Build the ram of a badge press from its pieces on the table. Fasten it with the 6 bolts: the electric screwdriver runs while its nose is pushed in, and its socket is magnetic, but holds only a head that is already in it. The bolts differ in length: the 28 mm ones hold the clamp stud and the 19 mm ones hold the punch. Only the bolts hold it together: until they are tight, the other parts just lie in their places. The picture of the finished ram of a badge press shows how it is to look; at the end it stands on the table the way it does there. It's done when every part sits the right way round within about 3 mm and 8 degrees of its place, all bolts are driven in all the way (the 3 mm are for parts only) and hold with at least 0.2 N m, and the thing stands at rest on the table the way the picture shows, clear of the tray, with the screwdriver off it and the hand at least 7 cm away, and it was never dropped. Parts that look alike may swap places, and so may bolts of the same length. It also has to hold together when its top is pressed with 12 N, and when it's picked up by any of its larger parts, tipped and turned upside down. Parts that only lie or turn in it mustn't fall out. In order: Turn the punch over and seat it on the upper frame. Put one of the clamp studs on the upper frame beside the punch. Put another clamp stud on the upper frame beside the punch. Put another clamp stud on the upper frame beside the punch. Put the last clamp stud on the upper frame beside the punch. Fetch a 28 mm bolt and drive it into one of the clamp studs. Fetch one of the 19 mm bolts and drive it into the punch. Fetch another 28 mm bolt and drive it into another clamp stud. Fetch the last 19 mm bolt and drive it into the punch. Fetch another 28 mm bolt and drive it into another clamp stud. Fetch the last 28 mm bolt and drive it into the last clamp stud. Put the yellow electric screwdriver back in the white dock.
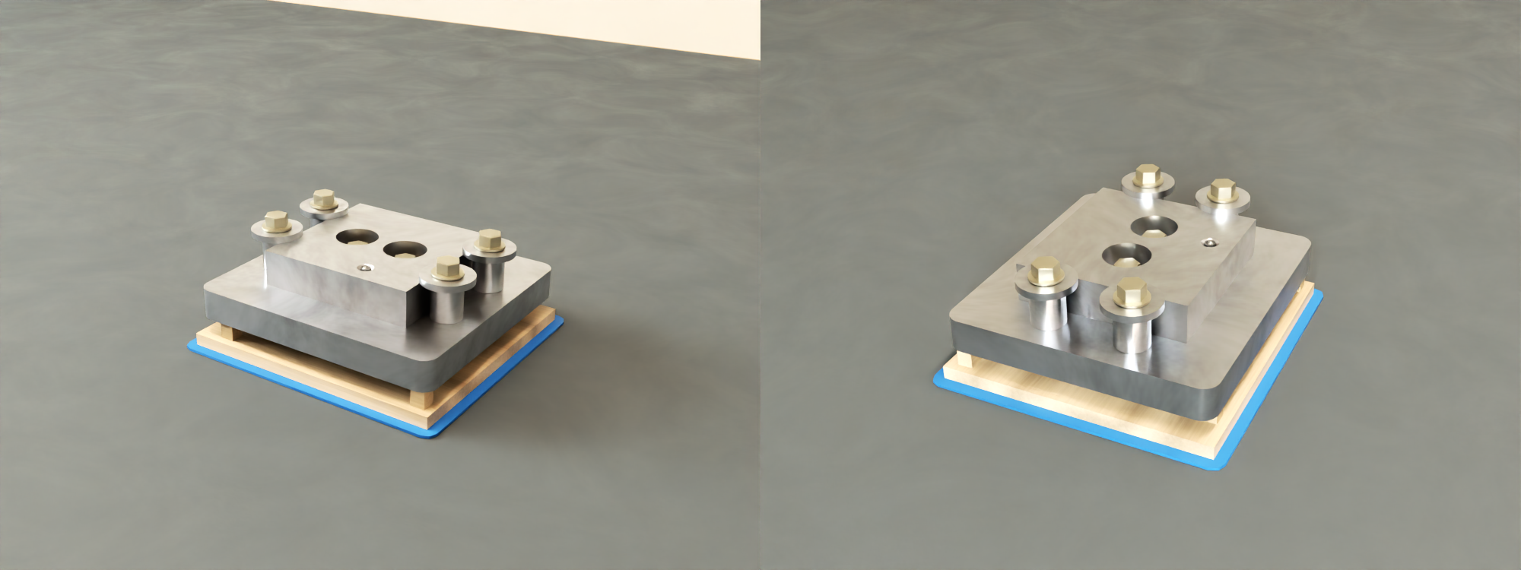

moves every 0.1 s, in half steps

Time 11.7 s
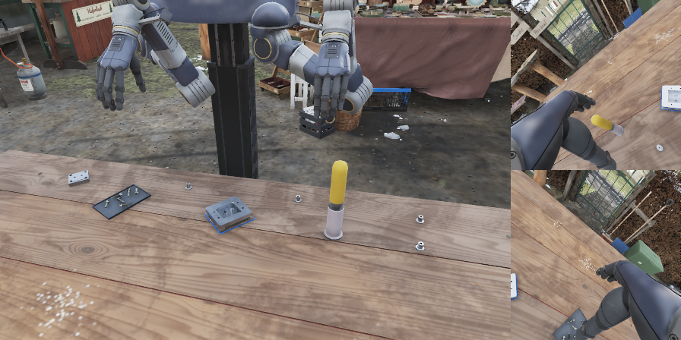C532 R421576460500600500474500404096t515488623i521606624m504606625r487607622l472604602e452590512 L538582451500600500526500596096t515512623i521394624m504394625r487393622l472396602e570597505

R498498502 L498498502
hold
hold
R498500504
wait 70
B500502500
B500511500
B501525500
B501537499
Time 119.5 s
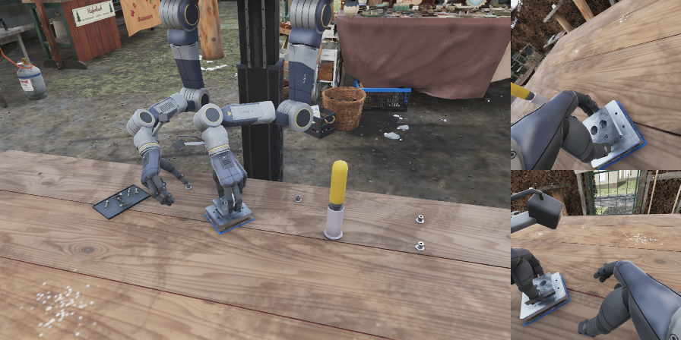C532 R439647459564574482473500404083t515498624i524595626m507596626r490540566l479539560e441620565 L476651449500600500450500586053t516489624i524421625m507421626r489458556l479459551e528616513

L496502502500498504500
L498502502
L500504502502500502500
L500508502
L502504500
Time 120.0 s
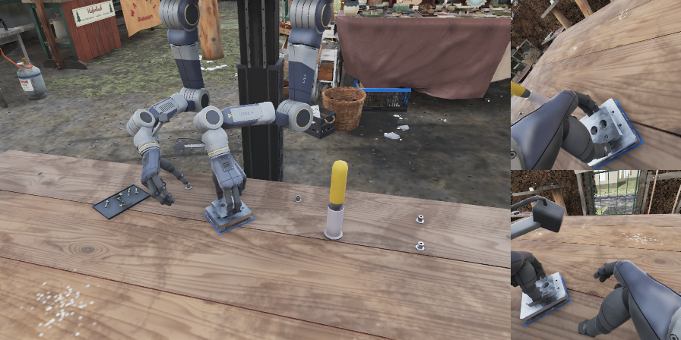C532 R439647459564574482473500404083t515498624i524595626m507596626r490540566l479539560e441620565 L475654449498600501449498586053t516489624i524421625m507421626r489458556l479459551e528616513

L504500498
L505498495
L505498495t501463491
L504496496
L504496496498500500500t502463491m499519494
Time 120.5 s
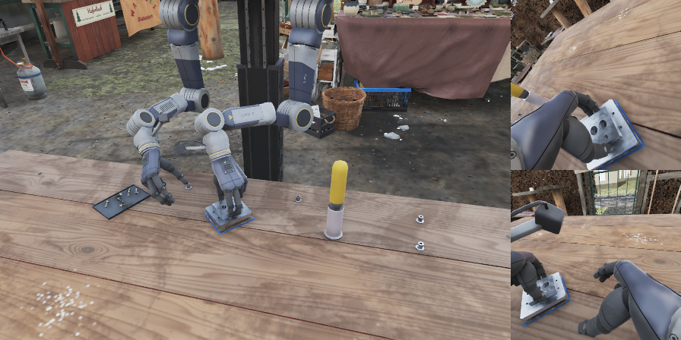C532 R439647459564574482473499404083t515498624i524595626m507596626r490540566l479539560e441620565 L475654448498600502449497586053t515489624i524421625m507421626r489458556l479459551e528616513

L504498498496500498500
L504498502494500499500
L506498501i498518497m499517495
L506498503498498498500t503462491
L507498505
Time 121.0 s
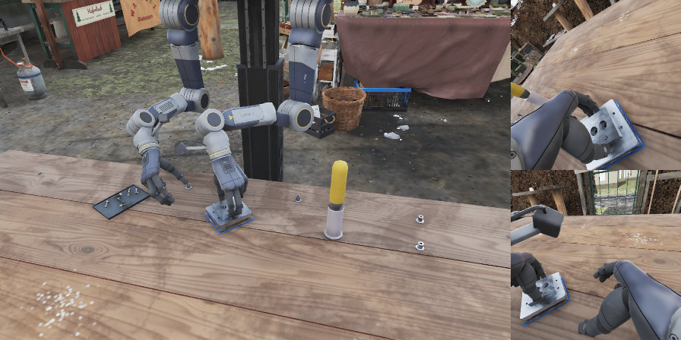C532 R439647459564574482473500404083t515498624i524595626m507596626r490540566l479539560e441620565 L476655448499600499449500586053t515490624i524422625m506422625r489458556l479459551e529617513

L507496505
L507496505
L507498505500496498500t503462491
L505498505502494496500
L505498505503494494500
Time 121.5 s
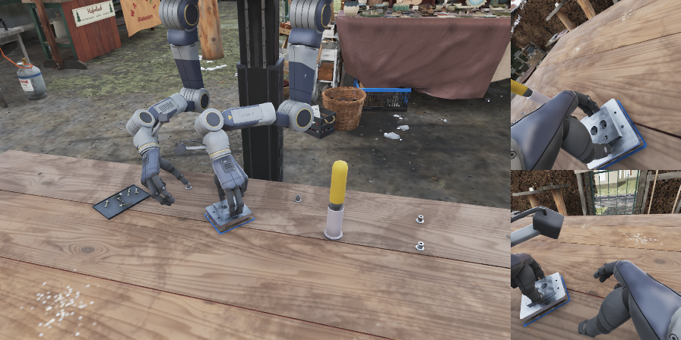C532 R439647459564574482473500404083t515498624i524595626m507596626r490540566l479539560e441620565 L476654448500600499447501585053t515490624i524422626m507421626r489458556l479459551e529617513

L505500505504498496500m499518494
L507500505502504498500
L507500505502506498500
L506498503500506498500
L504498504500504500500
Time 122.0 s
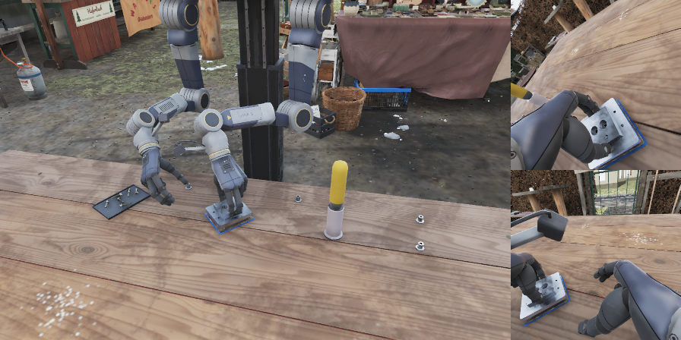C532 R439647459564574482473500404083t515498624i524595626m507596626r490540566l479539560e441620565 L476655448502600500451501587053t516490624i524422626m506422625r489458556l479459551e529616513

L502498502
L500498502502498500500t501462491i498519496
L498498502500494498500
hold
hold
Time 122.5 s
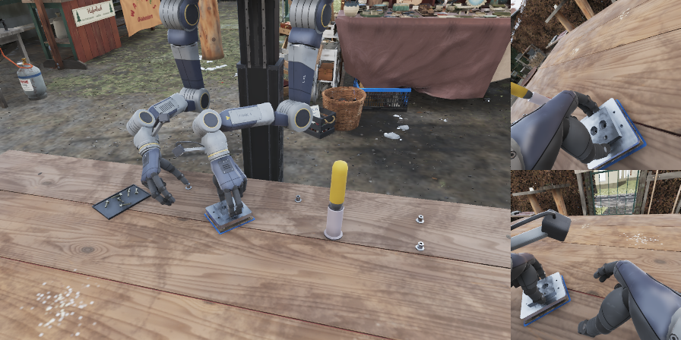C532 R439647459564574482473500404083t515498624i524595626m507596626r490540566l479539560e441620565 L476655448502600500449501586053t515490624i524421625m506421625r489458556l479459551e528616512

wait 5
Lt503462491
hold
hold
L500496504
Lt503466493i499517497m500517495
Lt502469494i499516497m500515496
Lt501481498i499509499m500509498
L500494502t500497500i499502500m499502500
L500486502t500501500i500499500m499499500
L500472502t500502500i500498500m500498500
L500460502t500503500i500497500m500497500
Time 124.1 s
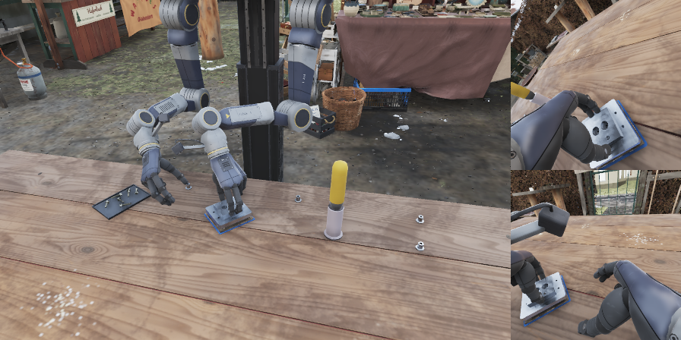C532 R439647459564574482473500404083t515498624i524595626m507596626r490540566l479539560e441620565 L476652448502600500449501586057t515491624i524419626m506419626r489457556l479459551e528616512

L500456502t500506500i500494500m500494500r500501502l500501502
L500460502t500511500i500486500m500487500r501503503
L502472502t500508500i500489500r501502506l500502505
L504484502t500504500r500501506l500501505
Lr500500506l500501505
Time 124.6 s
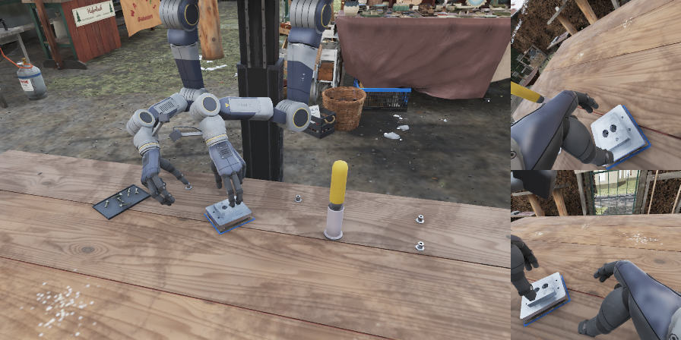C532 R439647459564574482473500404083t515498624i524595626m507596626r490540566l479539560e441620565 L476643449502600500449501586081t515502624i524406626m506406626r490460561l479461556e526615510

L502496502t500499500r500500504l500500503
Ll500500502
Lr500500501
Lr500500501
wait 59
L500502502
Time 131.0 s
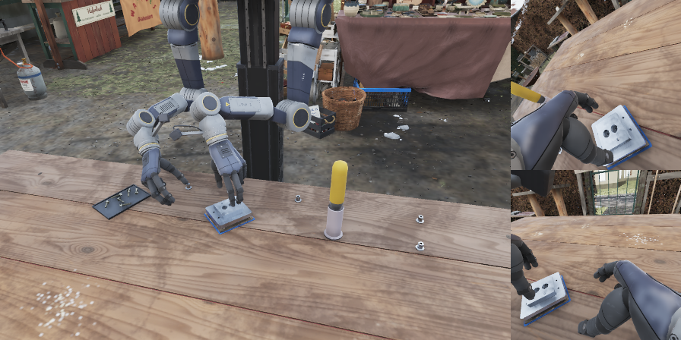C532 R439647459564574482473499404083t515498624i524595626m507596626r490540566l479539560e441620565 L476643449502600500449501586080t515501624i524406626m506406626r490460566l479461559e526615510

L500508502500500502500
L500518500
L502526500500502504500
L502532502
L502532502
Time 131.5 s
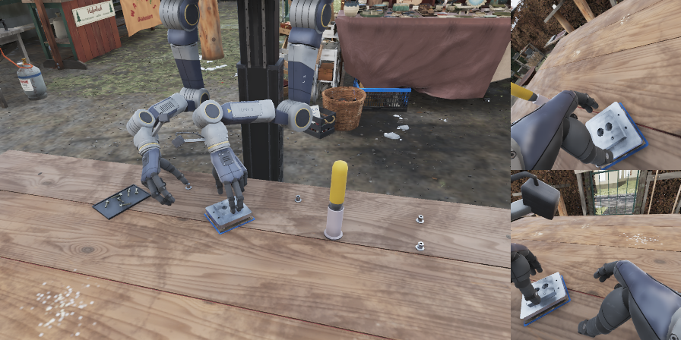C532 R439647459564574482473499404083t515498624i524595626m507596626r490540566l479539560e441620565 L476650448500600500450500586080t515501624i524406626m506406626r490460566l479461559e528616512

L500528502
L500524502
L500518502
L502512502
hold
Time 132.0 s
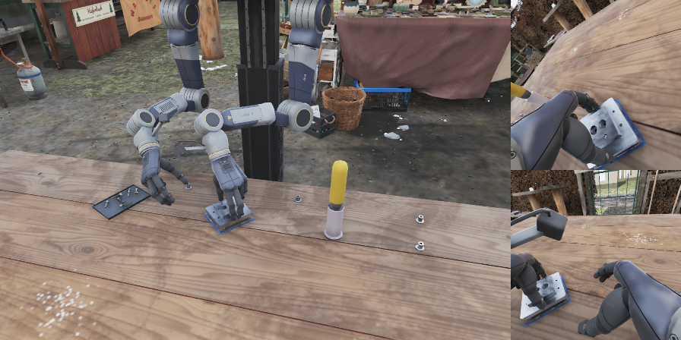C532 R439647459564574482473500404083t515498624i524595626m507596626r490540566l479539560e441620565 L476655449500600500450500586080t515501624i524406626m506406626r490460566l479461559e528616513

L502502502
hold
Lt500495500i500504500m500504500
hold
Lm500504500
Lt500496500i500503500m500500499
Lt500496500i500504500
Lt500496500
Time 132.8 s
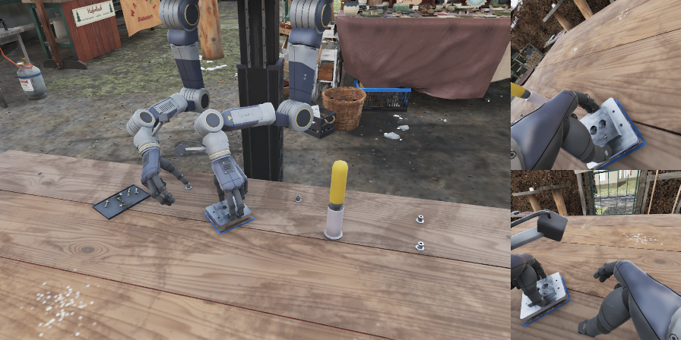C532 R439647459564574482473500404083t515498624i524595626m507596626r490540566l479539560e441620565 L476655448500600500450500586070t515494624i524411626m506407625r490460566l479461559e529616513

Lt500496500i500504500
Lt500496500i500504500
Lt500496500i500504500
Lt500501500i500504500
Lt500499500i500500499m500501501
Lt500491500i499503500m500506501r500500499l500500499
L502500502500500502500t501476497i499510499m500513499r500500497l500500498
Lt503464492i499517498m500519497l501500497
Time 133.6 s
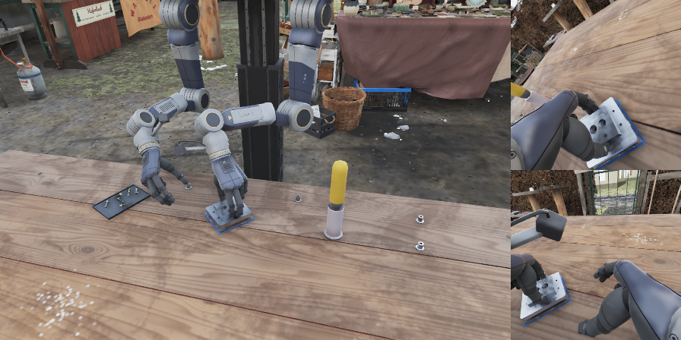C532 R439647459564574482473499404083t515498624i524595626m507596626r490540566l479539560e441620565 L476655449500600500450500586057t515487625i523417625m506412625r490460565l479461558e529617514

Lt503466492i499517498r500500497
Lt503463490i498523497m500513498r500500497l501499498
Ll500500498
Lr500500497l500500498
Lt503463489l500500498
L502500500r500499497l500499498
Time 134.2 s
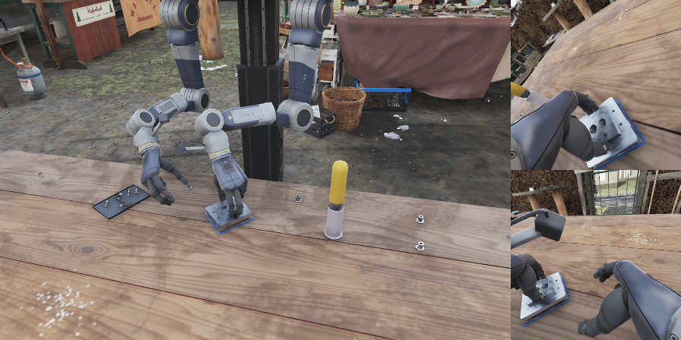C532 R439647459564574482473499404083t515498624i524595626m507596626r490540566l479539560e441620565 L476655449499600500450500586052t515485625i523418626m506417625r490460560l479460554e529617514

Ll500499498
Lr500499498l500499498
Li499522496r500499498
Ll500499499
L502498500r499499499
L502494500r499499499
L502488500r500498499
L500480498
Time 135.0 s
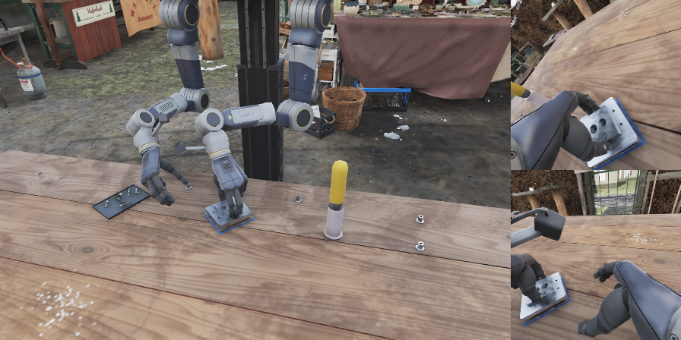C532 R439647459564574482473500404083t515498624i524595626m507596626r490540566l479539560e441620565 L476655449500600501450499586052t515485625i524418625m507417625r490458556l478458551e529617514

L500478498
L500480502
hold
hold
hold
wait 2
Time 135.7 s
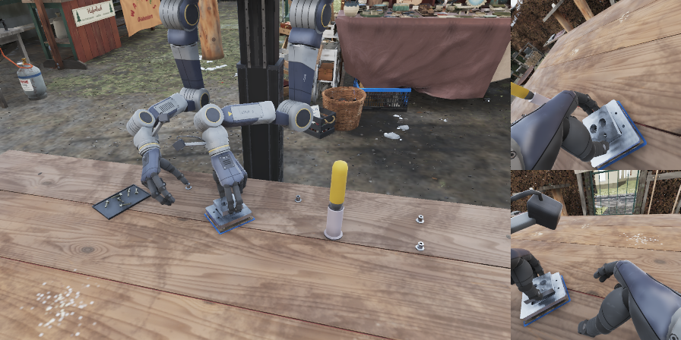C532 R439647459564574482473500404083t515498624i524595626m507596626r490540566l479539560e441620565 L476651449499600500450499586052t514485624i524418625m507416625r490457556l479458551e528616513

Lt504464489
Lt505464489
hold
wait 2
Li497523496
hold
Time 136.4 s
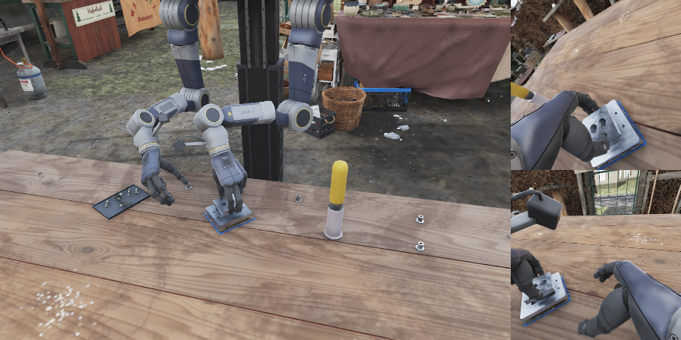C532 R439647459564574482473500404083t515498624i524595626m507596626r490540566l479539560e441620565 L476651449499600500450499586052t515485624i524417625m507417625r490457556l479458551e528616513

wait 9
Lt503464490
hold
Lm499513498
hold
hold
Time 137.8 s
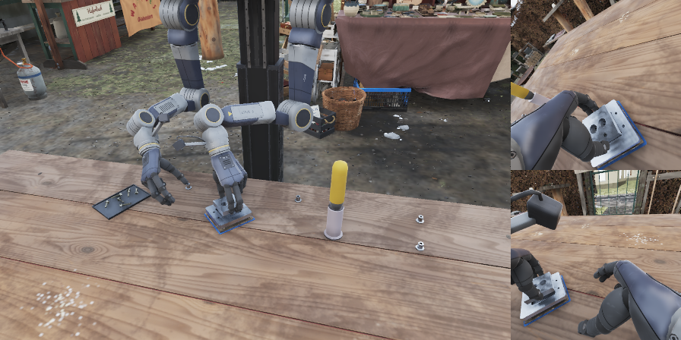C532 R439647459564574482473500404083t515498624i524595626m507596626r490540566l479539560e441620565 L476652449499600500450499586052t515485624i523417625m506417625r490457556l479458551e528616513

Li499523496
hold
hold
hold
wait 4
L502498502500500498500
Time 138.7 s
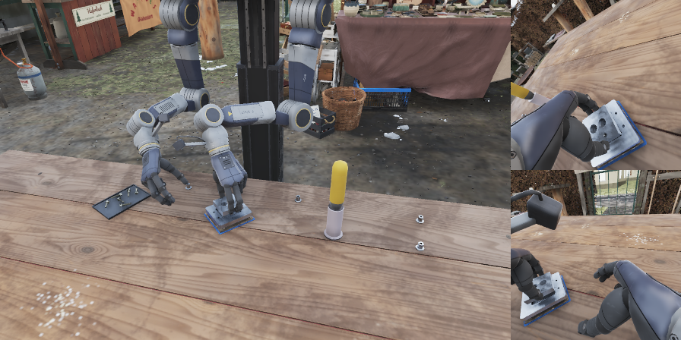C532 R439647459564574482473500404083t515498624i524595626m507596626r490540566l479539560e441620565 L476652449500600500450500586052t515485624i524417625m506417625r490457556l479458551e528616513

L502500502498498496500
L502502502497496494500
L502502502499496492500
L502502502499498492500
L502504502
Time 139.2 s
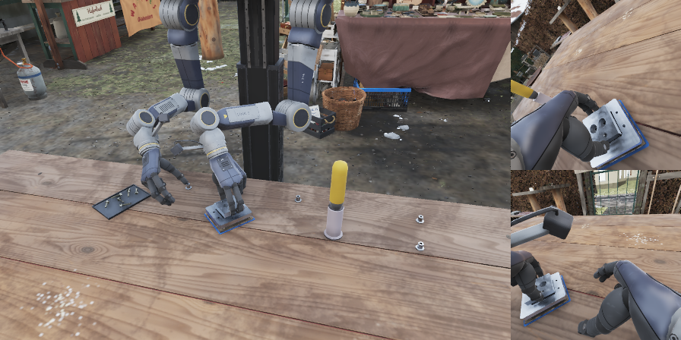C532 R439647459564574482473500404083t515498624i524595626m507596626r490540566l479539560e441620565 L476653449506600499448504585052t515485624i524417625m506417625r490457556l479458551e527616512

L500506504
L498504504
L497500506
L497496506
L497498508
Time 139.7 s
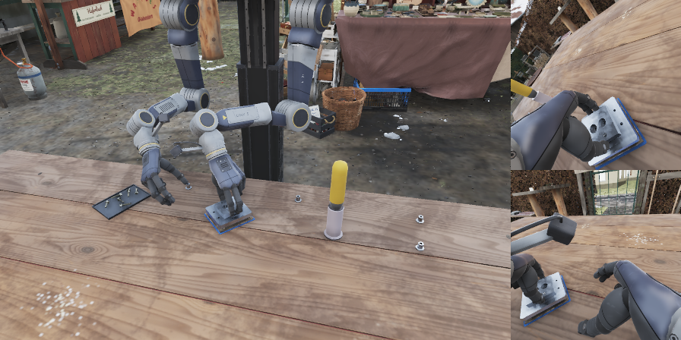C532 R439647459564574482473500404083t515498624i524595626m507596626r490540566l479539560e441620565 L476654449506600499448504585052t515484624i524417625m506416625r490457556l479458551e527616512

L497498510
L497496510502500502500m500514497
L499498508504500504500
L498498504506500501500t504466490i497525496
L496498504504500502500m499516497
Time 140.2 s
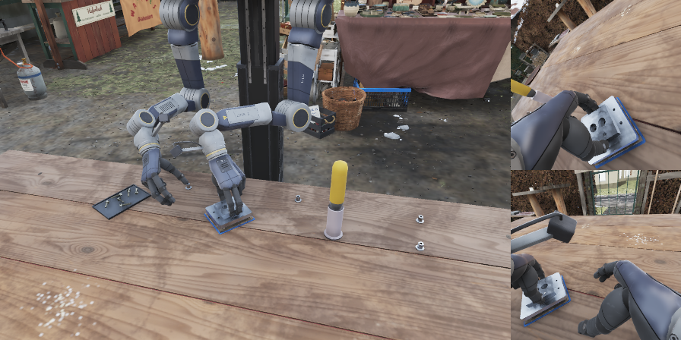C532 R439647459564574482473500404083t515498624i524595626m507596626r490540566l479539560e441620565 L476654450505600501447502585052t515483624i524416625m507415626r490457556l479458551e526616512

L494500503
L494498501
L492498501
L494498499500498502500t506466490
L496498500498496504500
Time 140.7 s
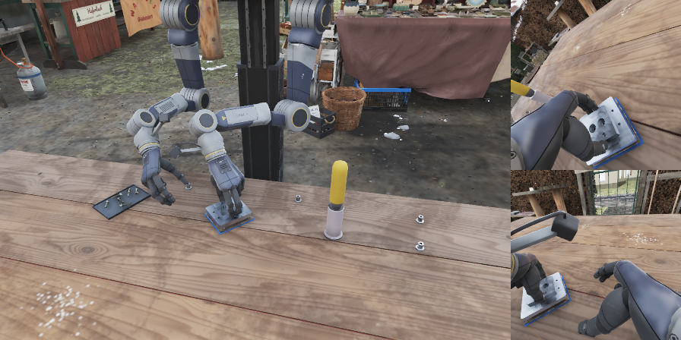C532 R439647459564574482473499404083t515498624i524595626m507596626r490540566l479539560e441620565 L475655449504600502446501584052t513483624i523416625m506415626r490457556l479458551e526615511

L496498500496494504500
L496498500498496504500
L498496500498502504500t508466490
L498496500498508502500t509466490
L498496500500510502500
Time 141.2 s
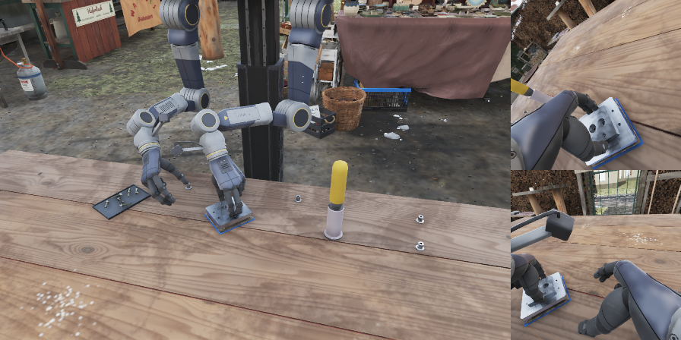C532 R439647459564574482473500404083t515498624i524595626m507596626r490540566l479539560e441620565 L475655449502600500448501585052t514483624i523416625m506415625r490457556l479458551e527616512

L498496500500508502500
L498496500m500515497
L498496500
L500496500500496500500
L502496500e501498490
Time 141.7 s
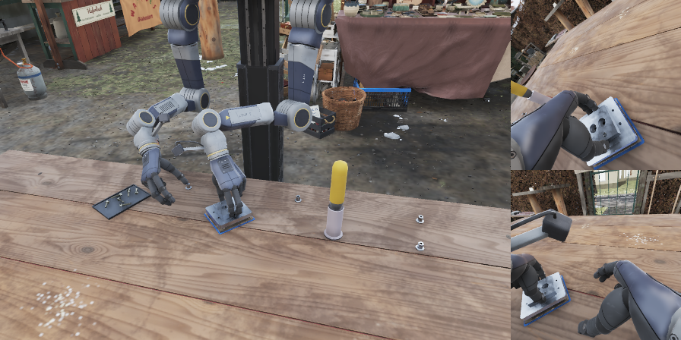C532 R439647459564574482473499404083t515498624i524595626m507596626r490540566l479539560e441620565 L475655449502600501448500586052t515484624i523416625m506416625r490457556l479458551e527616513

Lt505465490
L500494500498498502500
hold
hold
L500496500500500500500
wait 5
L502496502t505466490i498524496m500514498
Lt505468491i499523496m500512498
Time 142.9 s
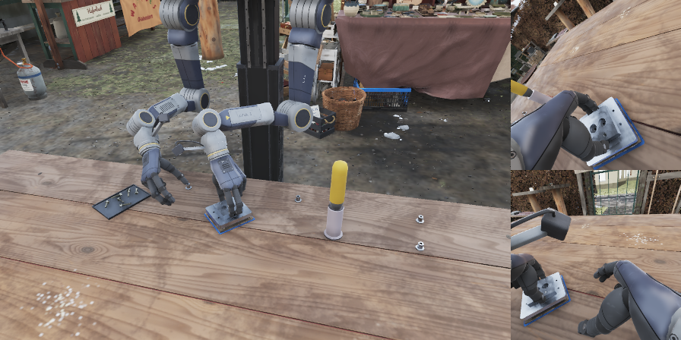C532 R439647459564574482473500404083t515498624i524595626m507596626r490540566l479539560e441620565 L475655449501600500448500585052t515484624i523417625m506416625r490457556l479458551e528616512

L502498502t504471493i499520497m500511498
L502496502t502487498i499509499m500505499
L500490502t499500500i499500500m499500500
L500480502t500501500i499498500m500498500
L498468504t500502500i500497500m500497500
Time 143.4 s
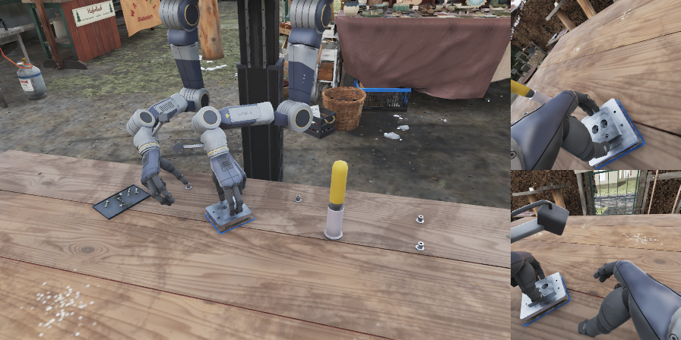C532 R439647459564574482473500404083t515498624i524595626m507596626r490540566l479539560e441620565 L475652449501600500448500585056t515486625i523415625m506414625r490456556l479458551e528616512

L500462504t500503500i500496500m500496500r500500501
L502458502t500515500i500488500m500488500r500502504l500502504
L504464502t500515500i500489500r500503506l500503505
L502476502t500511500i501494500m500494500r500503507l500502506
L500488500i501501500m500501500r500501506l500501505
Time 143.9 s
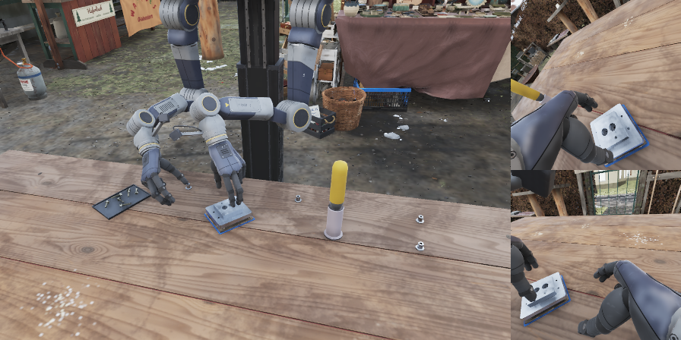C532 R439647459564574482473500404083t515498624i524595626m507596626r490540566l479539560e441620565 L475643449501600500448500585083t515501625i524403626m506403626r490460563l479461557e526615510

L500494500t500500499
Lt500499500r500500502
Lr500500501
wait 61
L502506502
L502514500500502500500
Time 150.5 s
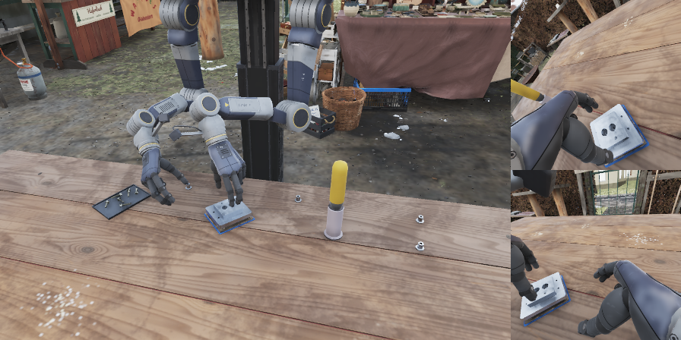C532 R439647459564574482473499404083t515498624i524595626m507596626r490540566l479539560e441620565 L475644449501600500448500585080t515501625i524405626m506405626r490460566l479461559e526615510

L502528500500502502500
L504538500498504502500
L504538500
L502534498500502502500
L500524500500500502500
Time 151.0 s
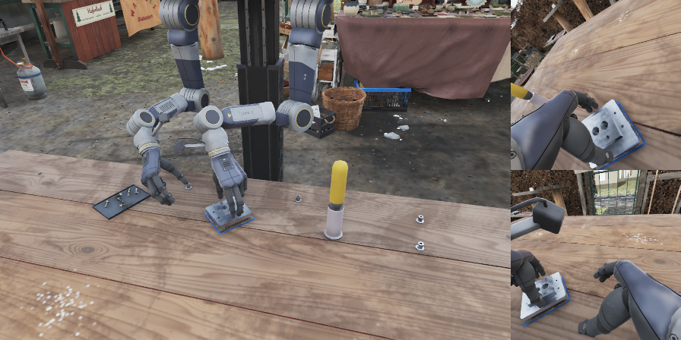C532 R439647459564574482473499404083t515498624i524595626m507596626r490540566l479539560e441620565 L476654448500600500450500586080t515501625i524405626m506405626r490460566l479461559e528616512

L502514502
L500506502
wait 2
Lt500499500i500502500m500502500
Lt500497500i500504500m500504500
Li500504500m500504500
Lt500497500i500504500m500500499
Lt500497500i500504500m500499500
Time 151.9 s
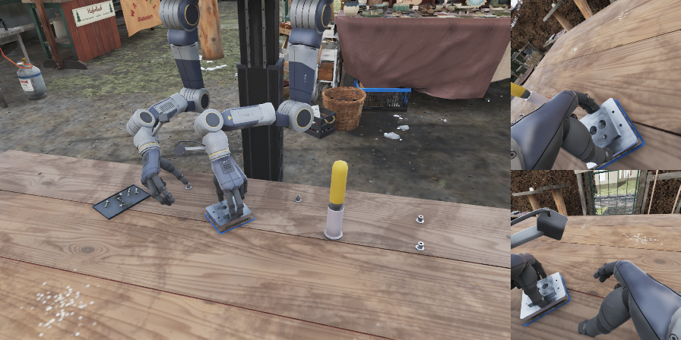C532 R439647459564574482473499404083t515498624i524595626m507596626r490540566l479539560e441620565 L476655448500600500450500586073t515497625i524410626m506408625r490460566l479461559e529616513

Lt500497500i500504500
Lt500497500i500504500m500499500
Lt500497500i500504500
Lt500497500i500504500
Lt500497500i500505500
Lt500497500i500505500
Lt500497500i500499500
Lt500497500i500499500
Lt500499500i500502500m500502500
Lt501485499i499510499m500509500r500500499l500499499
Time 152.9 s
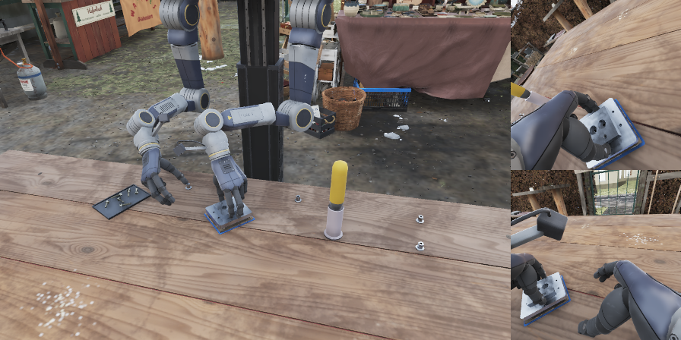C532 R439647459564574482473499404083t515498624i524595626m507596626r490540566l479539560e441620565 L476655448500600500450500586063t515491625i524418626m506407625r490460566l479461559e529616513

Lt502472496i498516498m500515499r500500497l501500497
Lt502465492i498519497m500517498
Lt502468492i499519497m500513498r500500497l501500497
Lt503465490i499524495m500514497r500500497l500500498
Ll500500498
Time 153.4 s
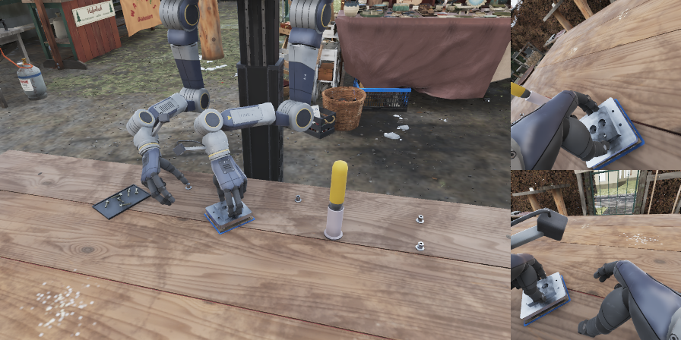C532 R439647459564574482473499404083t515498624i524595626m507596626r490540566l479539560e441620565 L476655449500600500449500586051t515485625i524421625m506417625r490460561l479461555e529616513

Lr500500497l500500498
Ll500499498
Lr500499497l500499498
Ll500499498
hold
Lt503464490r499499498l500499499
L502498500
L502494502r499499499
L502488502r500499499l500499499
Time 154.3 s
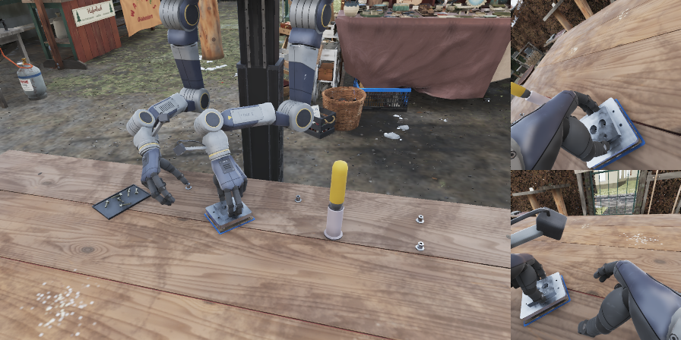C532 R439647459564574482473500404083t515498624i524595626m507596626r490540566l479539560e441620565 L476655449500600500449500586051t515485625i525421625m507418625r490458556l479459551e529616513

L502482502
L500480502
L500480502r500499500
L500484502
hold
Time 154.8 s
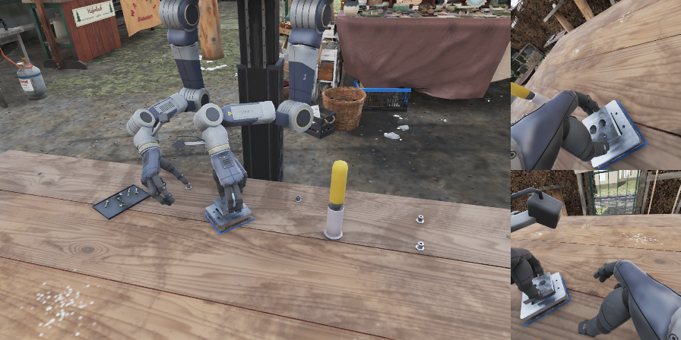C532 R439647459564574482473499404083t515498624i524595626m507596626r490540566l479539560e441620565 L476651449500600500449500586051t515485625i525421625m507418625r490457556l478458550e528616512

hold
hold
Lt504464490
hold
hold
Li497523495
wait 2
Lm499513497
Lt505464490
hold
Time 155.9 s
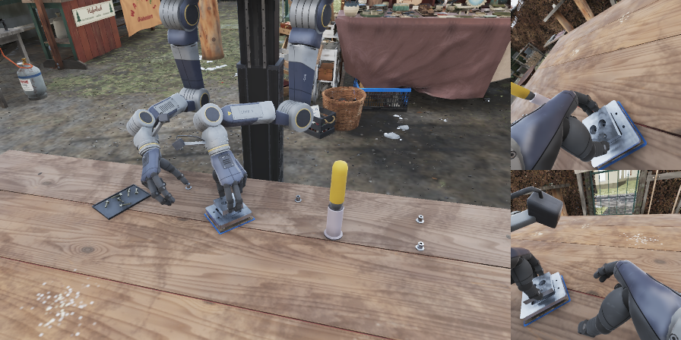C532 R439647459564574482473500404083t515498624i524595626m507596626r490540566l479539560e441620565 L476651449500600500450500586051t515485625i524421625m507418625r490457556l478458550e528616512

hold
hold
hold
hold
hold
hold
Lt503464489
hold
Lt503464490
hold
hold
hold
hold
hold
hold
hold
hold
hold
hold
hold
Lt503464490
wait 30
L500500504502500498500
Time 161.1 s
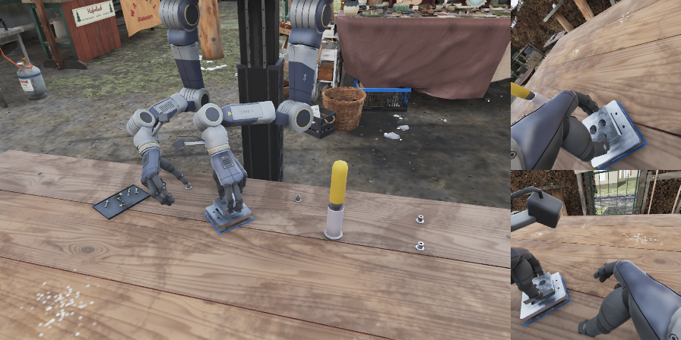C532 R439647459564574482473500404083t515498624i524595626m507596626r490540566l479539560e441620565 L476651449500600500450500586051t515485624i524421625m506418625r490457556l478458550e528616512

L500502504504498498500
L500502504506498497500
L500504504506498497500
L500506504
L500508502
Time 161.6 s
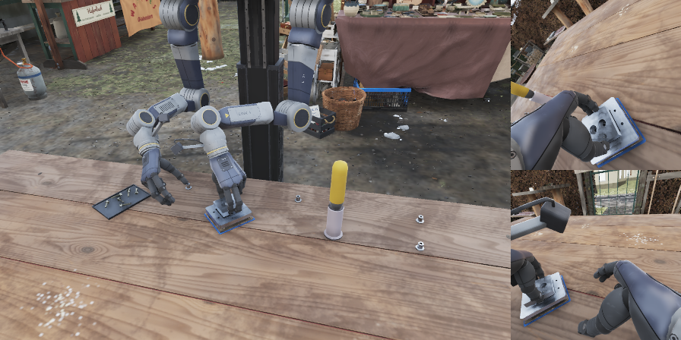C532 R439647459564574482473500404083t515498624i524595626m507596626r490540566l479539560e441620565 L475653449502600504448497586051t515485624i524421625m506418625r490457556l478458550e527616511

L504504498
L505500495
L505498495
L504498496
L505498493t503464490
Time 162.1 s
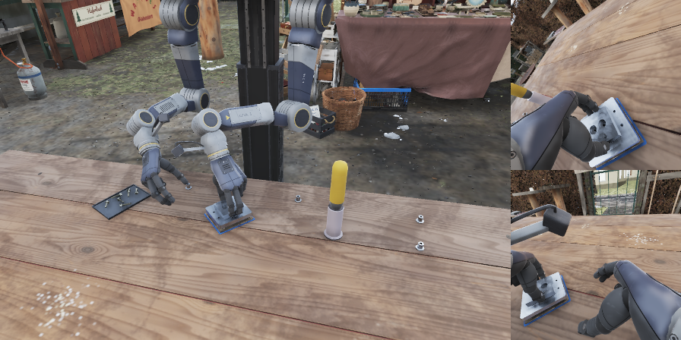C532 R439647459564574482473499404083t515498624i524595626m507596626r490540566l479539560e441620565 L476654449502600504448497586051t515485624i524421625m506418625r490457556l478458550e527616511

L507498493498500498500
L505498495i498522496
L504498498496500496500i498521496m500511498
L502498498i498520496
L500500496
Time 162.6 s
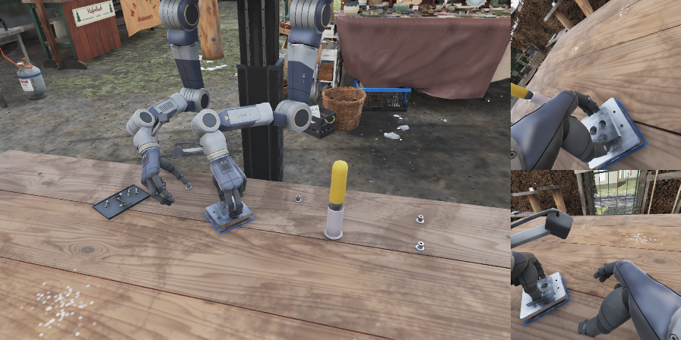C532 R439647459564574482473499404083t515498624i524595626m507596626r490540566l479539560e441620565 L476654448504600503449500586051t515487624i524423626m506419625r490457556l478458550e527616511

L497498494
L497498494
L498498496498498500500
L498498496496496502500
L500498498496494504500
